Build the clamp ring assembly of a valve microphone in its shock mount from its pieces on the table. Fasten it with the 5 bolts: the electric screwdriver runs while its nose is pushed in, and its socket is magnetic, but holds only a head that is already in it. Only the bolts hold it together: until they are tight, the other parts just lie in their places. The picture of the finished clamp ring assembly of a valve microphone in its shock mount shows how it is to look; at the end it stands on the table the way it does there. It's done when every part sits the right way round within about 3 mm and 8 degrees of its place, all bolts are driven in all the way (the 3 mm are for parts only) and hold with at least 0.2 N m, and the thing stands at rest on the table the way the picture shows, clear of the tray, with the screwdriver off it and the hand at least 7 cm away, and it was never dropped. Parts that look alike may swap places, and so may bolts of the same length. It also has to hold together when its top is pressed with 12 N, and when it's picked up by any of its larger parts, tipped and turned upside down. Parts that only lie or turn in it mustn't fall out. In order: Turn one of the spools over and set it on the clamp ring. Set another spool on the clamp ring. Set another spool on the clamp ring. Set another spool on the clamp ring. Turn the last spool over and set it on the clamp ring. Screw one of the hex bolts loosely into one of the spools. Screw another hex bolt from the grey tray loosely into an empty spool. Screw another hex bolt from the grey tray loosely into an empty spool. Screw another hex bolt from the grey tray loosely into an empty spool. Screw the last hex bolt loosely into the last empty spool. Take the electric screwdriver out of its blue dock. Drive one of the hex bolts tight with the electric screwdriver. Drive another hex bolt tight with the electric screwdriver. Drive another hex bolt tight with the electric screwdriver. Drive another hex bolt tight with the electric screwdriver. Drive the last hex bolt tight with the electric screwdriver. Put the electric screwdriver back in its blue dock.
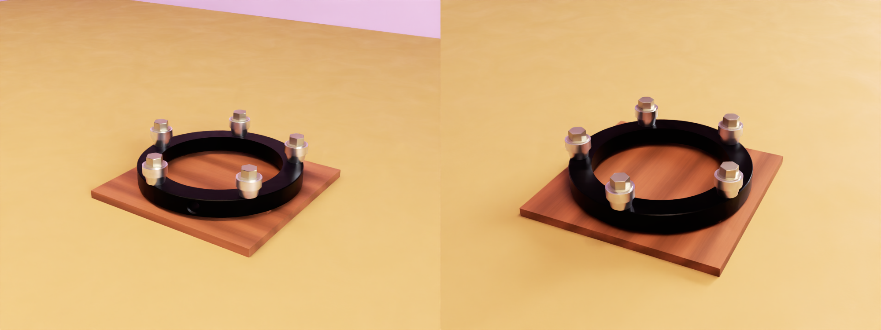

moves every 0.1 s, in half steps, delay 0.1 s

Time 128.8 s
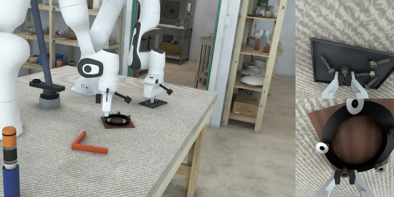C517 R461625584500600500507500400016e398483568 L517631666500600500458500409005e480482697

hold
hold
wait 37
R500502500500500500515 L500496500
R500502500500500500511 L500482500
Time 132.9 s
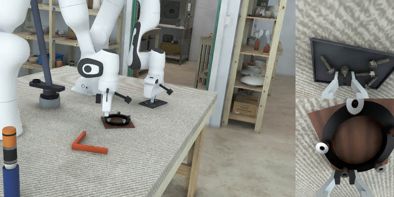C517 R461625584500600500507500400016e398483568 L517631666500600500458500409005e480482697

R500498500 L501464498
R500482500 L500448491497504501500
R504460500502498501500 L499442478494514504500
R514442502505492498500 L499448451485534504500
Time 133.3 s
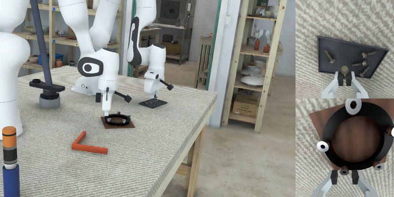C517 R461623584500600500507500400027e397482567 L517623665500600498456498410005e473478699

R531434504511480494500 L496462423478550505500
R559440510521462488500 L495472407471560504500e519514549
R583452512528450482500e528494454 L496476401469562501500
R592458512530444479500e541502455 L497478402466562497500
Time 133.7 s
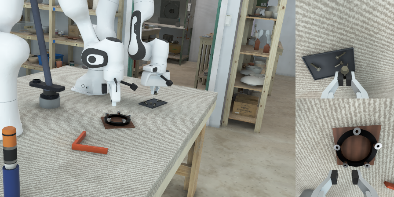C517 R470610586505599512528510404027e394477557 L517615649493598483427484434005e469476704

R593458513530444474500e543506456 L500478401464560496500
R593460515527446471500e545510457 L499480402463558494500
R593464513527448466503e547514456 L497480403463558489500
R594462511526450464500 L497480403462556487500
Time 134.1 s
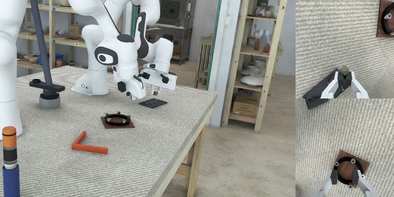C517 R490602589514593535566518427027e403478548 L516610628486592464406476477005e480485717

R593462513525450461500 L497480403459556483500
R587468517522456462496 L495482407460552481500
R576482518519466465500 L495484412462546482500
R550502521513480477500 L496488432469536486500
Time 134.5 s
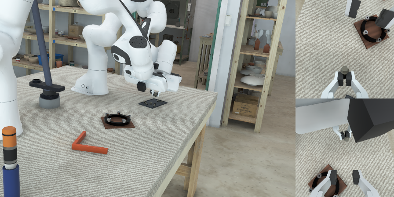C517 R508595592522580556590505457027e412482541 L516605609479582447403489521005e493500724

R527516523507492490500 L497494454479524488500
R509518518 L498498477488510492500
L496502489
L499502497500500500500
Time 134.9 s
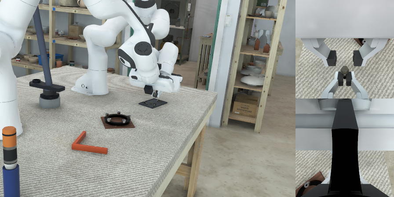C517 R514597595524576560593500463026e418486541 L516604600477576440407500536005e499510725

hold
L500500500
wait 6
R500502500500500500494
R504506506
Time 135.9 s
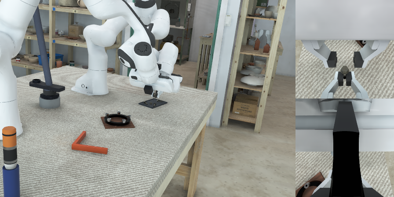C517 R514597596524576560593500463026e418486541 L516604600476577440407500536005e500510724

R507512510
R506512511
R505510509
hold
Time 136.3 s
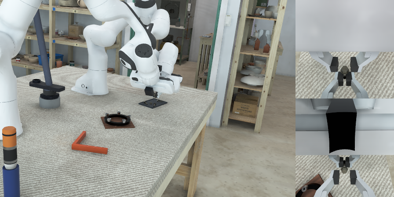C517 R515599597524576560593500463020e420488541 L516604600476577440407500536005e500510724

R501504503
hold
hold
R500500500500500500488
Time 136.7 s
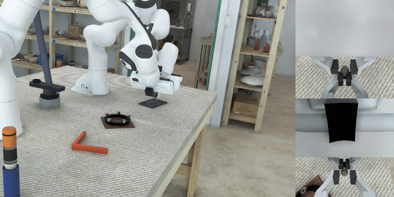C517 R515600598524576560593500463020e421489542 L516604600476577440407500536005e500510724

hold
hold
hold
hold
R500500500500500500497
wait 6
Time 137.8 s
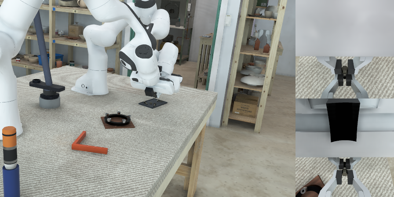C517 R515600598524576560593500463011e421489542 L516604600476577440407500536005e500510724

hold
hold
R500500500500500500495 L500500500500500500519
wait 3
R500500500497500501500 L501496503
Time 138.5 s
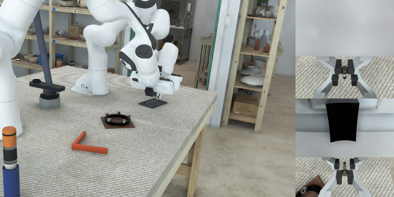C517 R515600598524576560593500463010e421489542 L516604600476577440407500536024e500510724

R499500497495500502500 L504486511
R497500492489500504500 L509476519503500499500
R494504484479500508500 L511466527511500496500
R491508481473500511500 L513462533519500493500
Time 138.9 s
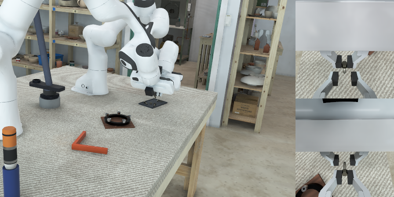C517 R515600597522579557593500463010e420488543 L516601602477577441407500536024e498509727

R490508480470500512500 L513462533524502491500
R490506478468500512500 L511470529525500490500
R490504478468500512500 L507478519519500491500
R490506478471500511500 L504486511513500495500
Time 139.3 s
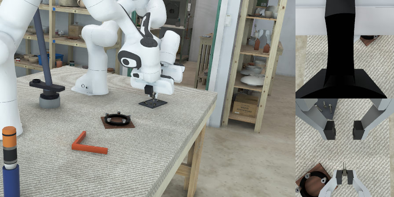C517 R513602593515591540593501463010e417487548 L519594609482586453407500536024e489497727

R493506481479500508500 L504494506507500499500
R496502489485500504500
L500500500
hold
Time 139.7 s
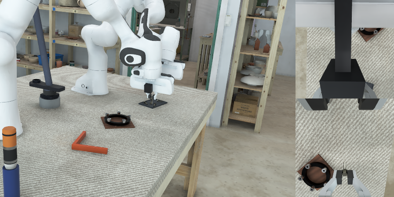C517 R511603589509597524593500463010e415487551 L520592611484590459407499536024e486493725

hold
hold
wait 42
R497500496498494499500 L498504508503500499500
R492502494497482496500 L498510523507498499500
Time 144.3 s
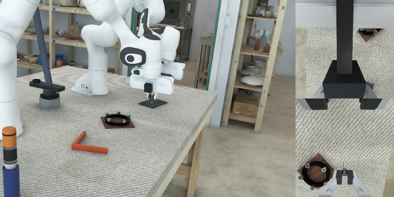C517 R511603589509597523593500463010e415487552 L520592610483590459407499536024e486493725

R484502488494464495500 L497520545512494497500
R475500484491446491500 L495530568518490495500
R469500481487432490500 L491538584522488495503
R467502476485424489500 L491542595527488495500
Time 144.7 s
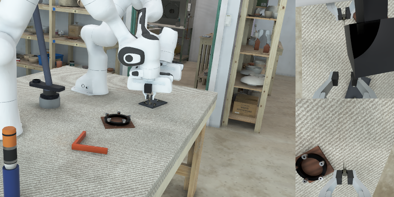C517 R508603587508597521599495488010e414485550 L519596619487593466405499532024e481489725

R465502475487422490500 L489542599527488495500
R465502475487422490500 L489542599528486493496
R465502477486422491500 L489544594526486492500
R464502474487420494500 L489544590523488493500
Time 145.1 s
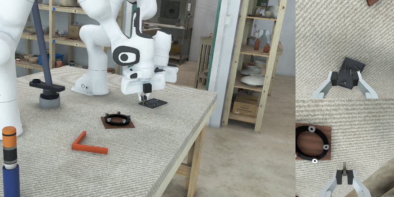C517 R501603582506599515589487545010e411482545 L517605639493598483403497523024e471480720

R464500474488420497500 L491546580520490494500
R464502474488420497500e480486491 L495552562518492495500e513498462
R465504477488420497500 L497552540513494495500
R465506477490420498500 L498546519505496498503
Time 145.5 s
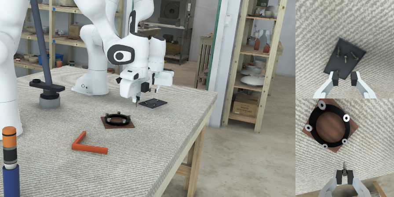C517 R494603577504599510553490584010e407479542 L515613655498600496401499515023e468477712

R465508475489422499500 L498532504503500499500
R465512475490422502500 L498516499502502501496
R468518478492428503500
R474530481495444502500 L500500500500500500500
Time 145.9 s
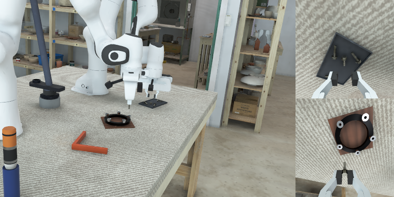C517 R486605571501600503489497599010e404477540 L514622659500600500401500514026e475480711

R484538488496464500500 L500500500500500500506
R492540494
R498528499
R500516500
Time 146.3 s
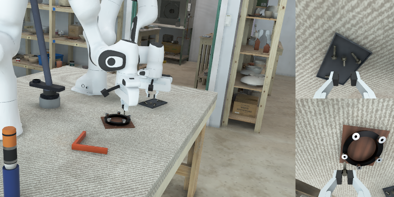C517 R482612569500600500460500592010e407479539 L514622658499600500401500514022e475480711

R502502501500500500500
R500500500
hold
hold
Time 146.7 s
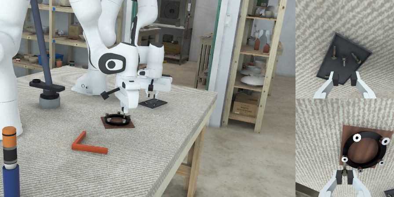C517 R482614569500600500461500592010e409479540 L514622658499600500401499514022e475480711

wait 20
R500504500
R500508500
R500512500
R500512500
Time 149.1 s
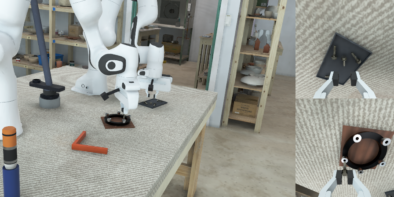C517 R482615569500600500461500592010e409480540 L514622658499600500401499514022e475480711

R503508499
R503504499
R503502499
R499504502
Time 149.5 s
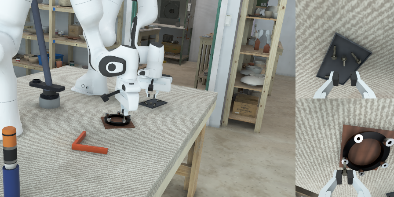C517 R482617568500600500461500592010e411481540 L514622658499600500401499514022e475480711

hold
R496502503
R496502500
R496504498
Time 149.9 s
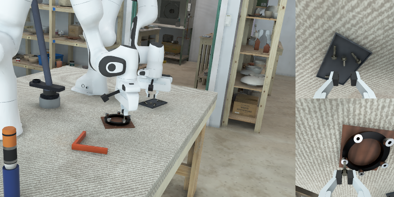C517 R482617569500600500461500592010e411481540 L514622658499600500401499514022e475480711

hold
R502500496
R504498497
R504500500
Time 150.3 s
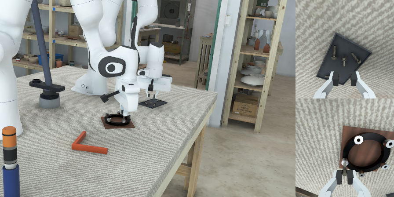C517 R482617568500600500461500592010e411481540 L514622658499600500401499514022e475480711

hold
R500502504
R499502502
R497506501
